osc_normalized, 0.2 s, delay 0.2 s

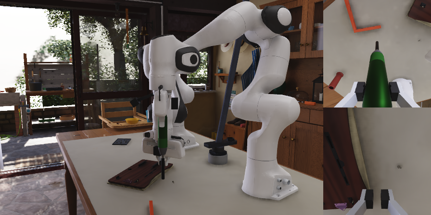R 362 91 82, 0 0 -100, -55 84 0, 10. L 470 317 312, 1 0 -100, -50 -86 0, 33. Camera 863 1145 487, -42 -90 -14, -90 43 -1

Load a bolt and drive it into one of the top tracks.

[-0.027, 0.054, -0.013, -0.001, -0.001, 0.225, 0.74, 0.000, 0.000, 0.000, 0.000, 0.000, 0.000, 1.00]
